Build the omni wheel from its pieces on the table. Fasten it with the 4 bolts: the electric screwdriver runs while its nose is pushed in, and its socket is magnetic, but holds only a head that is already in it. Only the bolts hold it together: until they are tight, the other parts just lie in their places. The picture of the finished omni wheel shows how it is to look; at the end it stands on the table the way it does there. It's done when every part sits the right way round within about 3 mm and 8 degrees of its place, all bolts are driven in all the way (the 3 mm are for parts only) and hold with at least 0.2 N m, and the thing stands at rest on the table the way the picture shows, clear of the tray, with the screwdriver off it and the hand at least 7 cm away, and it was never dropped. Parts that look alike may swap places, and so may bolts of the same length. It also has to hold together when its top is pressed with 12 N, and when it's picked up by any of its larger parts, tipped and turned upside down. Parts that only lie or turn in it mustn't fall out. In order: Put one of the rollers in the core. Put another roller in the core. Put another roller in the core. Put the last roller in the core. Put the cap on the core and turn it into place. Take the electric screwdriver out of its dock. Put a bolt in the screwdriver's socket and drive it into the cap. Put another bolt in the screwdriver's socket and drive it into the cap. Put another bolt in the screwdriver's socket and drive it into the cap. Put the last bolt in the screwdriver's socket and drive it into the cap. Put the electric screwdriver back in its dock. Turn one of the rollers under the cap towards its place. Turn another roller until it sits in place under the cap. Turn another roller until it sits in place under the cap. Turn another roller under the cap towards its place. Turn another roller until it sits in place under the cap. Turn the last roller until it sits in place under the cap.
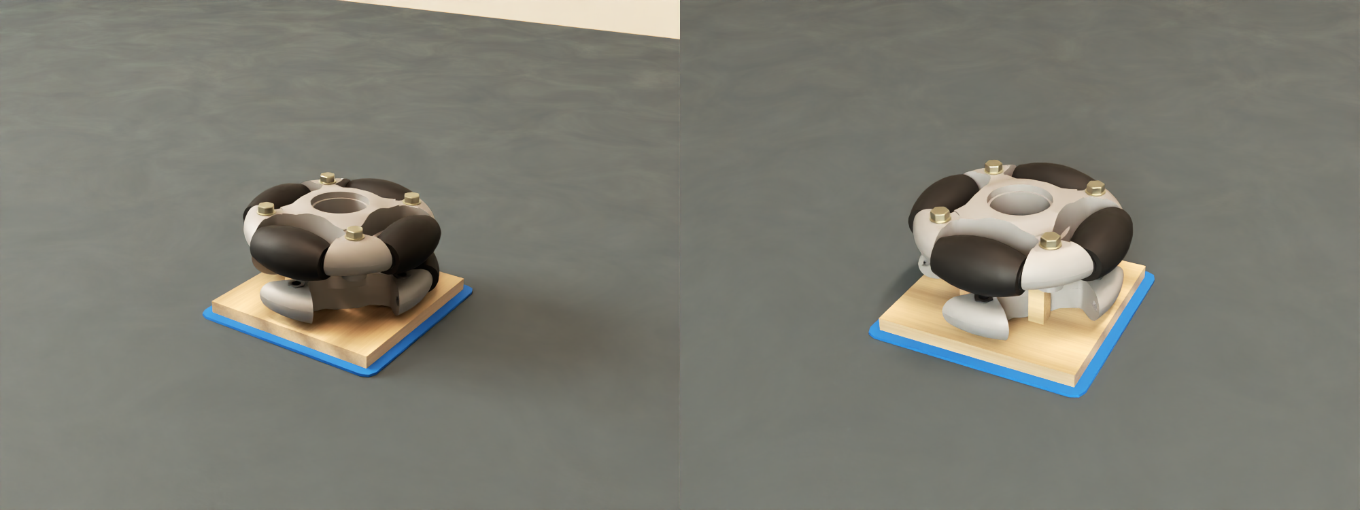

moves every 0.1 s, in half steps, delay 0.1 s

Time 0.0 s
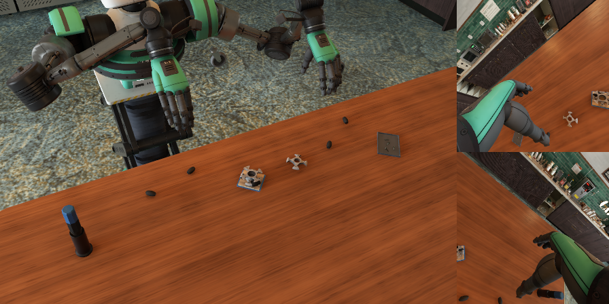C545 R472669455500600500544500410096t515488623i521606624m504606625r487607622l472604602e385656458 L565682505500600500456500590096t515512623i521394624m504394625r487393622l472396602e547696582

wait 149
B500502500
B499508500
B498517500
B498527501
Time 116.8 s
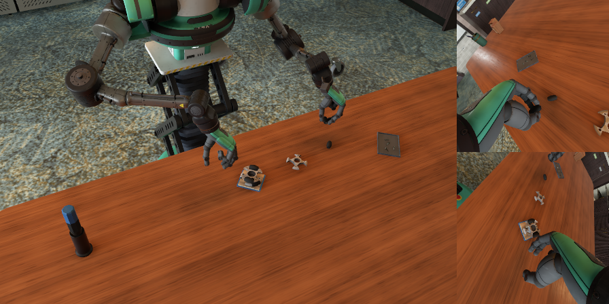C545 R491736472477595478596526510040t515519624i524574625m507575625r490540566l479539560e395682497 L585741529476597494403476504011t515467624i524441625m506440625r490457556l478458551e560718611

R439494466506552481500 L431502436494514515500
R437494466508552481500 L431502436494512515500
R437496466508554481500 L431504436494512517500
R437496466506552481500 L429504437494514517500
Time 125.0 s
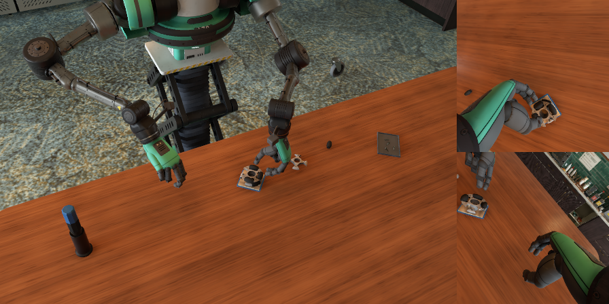C545 R462734456500600500574500432040t515519624i524574625m507575625r490540566l479539560e370671512 L531743477443581514423441524038t515479625i524427625m506426625r490459564l478460558e557698561

L500498500t500502500r500500502
hold
Lr500501501l500501501
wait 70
L503500504500500498500
L518500514499500494500
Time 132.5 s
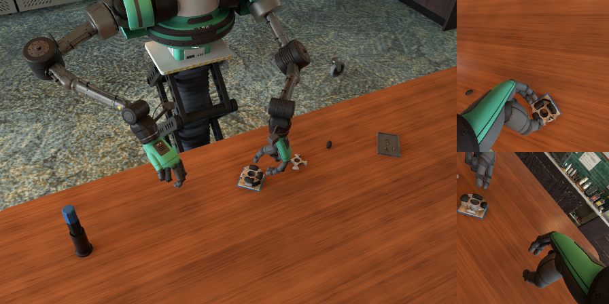C545 R462734456500600500574500432040t515519624i524574625m507575625r490540566l479539560e370671512 L531743477442581514423441524040t515481625i524426625m506426625r490460566l479461560e557698561

L536500528499500490500
L556500543496498484500
L570500555495498480500i500499500
L578502560495500478500e554500561
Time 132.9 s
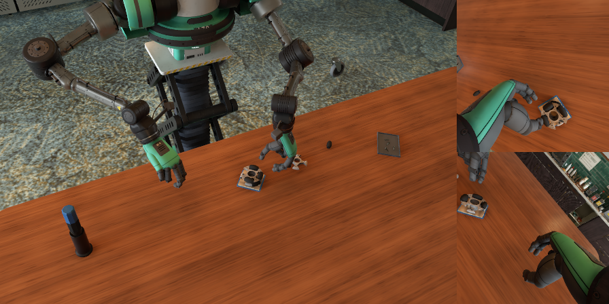C545 R462734456500600500574500432040t515519624i524574625m507575625r490540566l479539560e370671512 L540743484450586511418449525040t515481625i524426625m506426625r490460566l479461560e565700569

L578504558495500478500t500501500m500499500
L580502558495498478500
L578500560497498478500
L580498560497498476500
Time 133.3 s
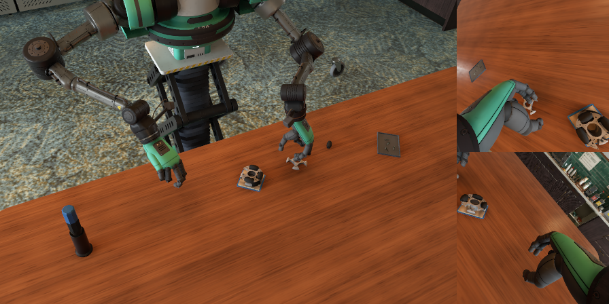C545 R462734456500600500574500432040t515519624i524574625m507575625r490540566l479539560e370671512 L558744496465593507410464525042t515482625i524425625m506425625r490460566l479461560e575699584

L578498560497498476500i500499500
L578500560495498476500e539476569
L578502560495498478500t500501500m500499500
L579502562497498478500
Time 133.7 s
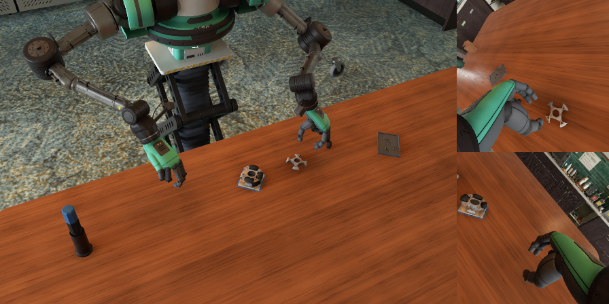C545 R462734456500600500574500432040t515519624i524574625m507575625r490540566l479539560e370671512 L575744509481598504405481525042t515482625i524424625m506425625r490460566l479461560e583695599

L577502563497498478500
L570508555495498478500
L556516545496500482500
L534526528499500490500
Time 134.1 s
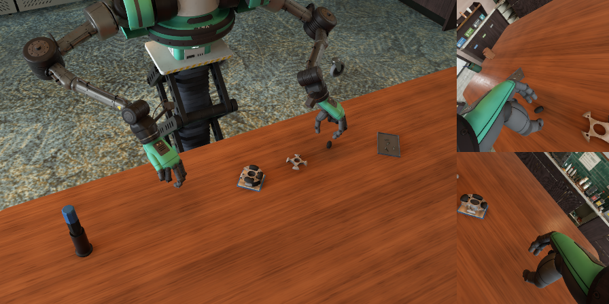C545 R462734456500600500574500432040t515519624i524574625m507575625r490540566l479539560e370671512 L591745521497600501403497524043t515482625i524424625m506424625r490460566l479461560e587689612

L514532512
L503522504
L500508500
hold
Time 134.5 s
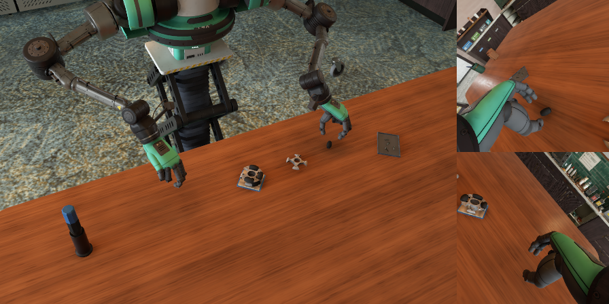C545 R462734456500600500574500432040t515519624i524574625m507575625r490540566l479539560e370671512 L594750524499600501403499524043t515482625i524424625m506424625r490460566l479461560e587690614

hold
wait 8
L500500500t500497500i500502500m500502500
L500514498500504500500i500501500m500501500
L499528494500510500500t500492499i499504500m500503500r500500499l500500499
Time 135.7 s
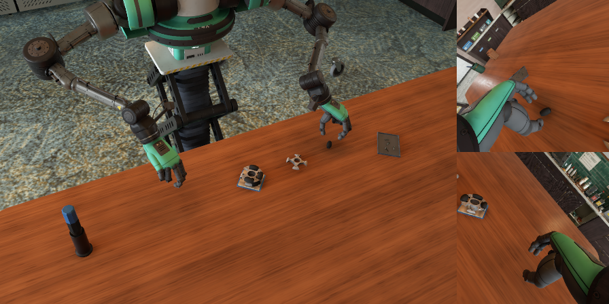C545 R462734456500600500574500432040t515519624i524574625m507575625r490540566l479539560e370671512 L594750524499600500403499524042t515481625i524425625m506424625r490460566l479461560e586690614

L499536494500510500500t501488498i499506499m500506499r500500497l501500497
L500534498498506498500t501484497i499508499m500508498e498504498
L498532500498504498500t501487497i500508499m500508498r500500497l501499497
L498526500500502500500t499507502i501499501m500500501r500500502l500500502
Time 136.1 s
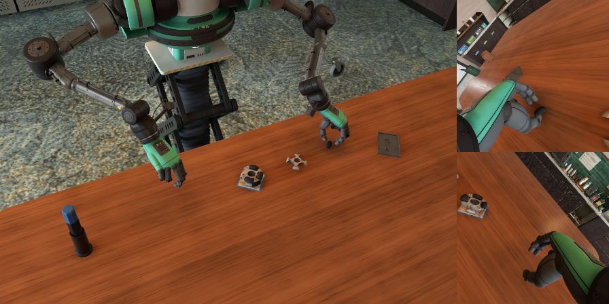C545 R462734456500600500574500432040t515519624i524574625m507575625r490540566l479539560e370671512 L594758523500600500405500530021t516468622i523432625m506431624r490460563l479461557e586691613

L498518500r500500502l500500502
Lt499513503
Lr500500502l500500502
Lt500501500l500500501
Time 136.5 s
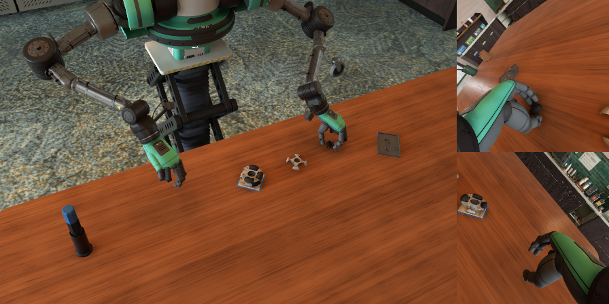C545 R462734456500600500574500432040t515519624i524574625m507575625r490540566l479539560e370671512 L594761523500600500405499531032t515477625i524430626m506430625r490460565l479461558e585692613

Lt500492500i500506500m500505500r500500501
Lt500492500
Li500506500m500505500
Lt500494500i500507500m500505500
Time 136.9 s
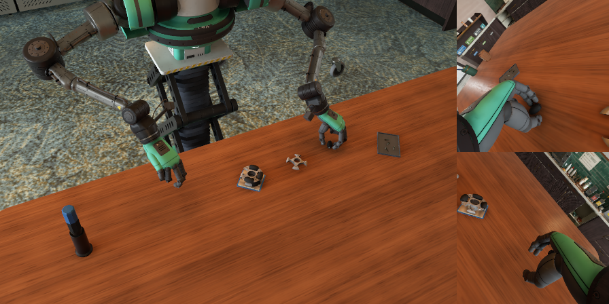C545 R462734456500600500574500432040t515519624i524574625m507575625r490540566l479539560e370671512 L594761523500600500405499530021t515471625i524435626m506434625r490460566l479461560e585692613

Lt500494500i500506500m500505500
Lt500494500i500507500m500505500
Lt500499499i499502499m500505500
Lt501493498i499504499m500502499
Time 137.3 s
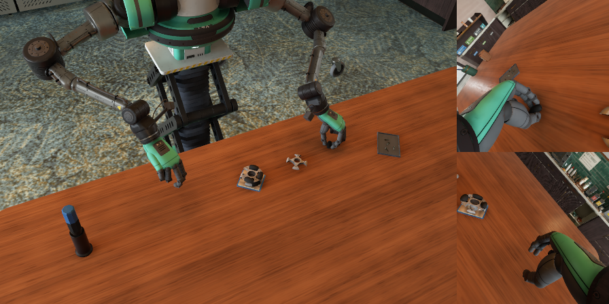C545 R462734456500600500574500432040t515519624i524574625m507575625r490540566l479539560e370671512 L594761523500600500405500530013t515468626i525440626m506439626r490460566l479461560e585692613

Lt501486495i498506497m500504497r500500497l500500498
Lt502480493i499509497m500506496
Lt502482494r500500497l501500497
Lr500500497l501499497
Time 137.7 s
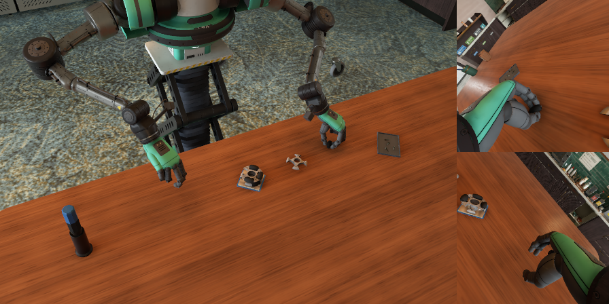C545 R462734456500600500574500432040t515519624i524574625m507575625r490540566l479539560e370671512 L594761523500600500405499530011t514466624i524440626m506439625r490460564l479461558e585692613

Lt502484495i498509497r500500497
Lr500500497l500500498
Lr500500497l500500498
Ll500500498
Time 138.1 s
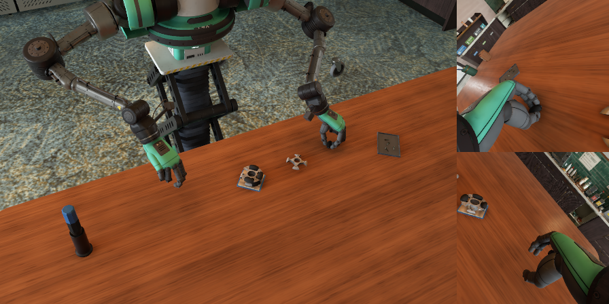C545 R462734456500600500574500432040t515519624i524574625m507575625r490540566l479539560e370671512 L594761523500600500405499530011t514466624i524441626m507439625r490460560l479460554e585692613

Lr500499497l500499498
Ll500499498
Lt503484495
Lr500499499l500499499
Ll500499499
Lr500499499
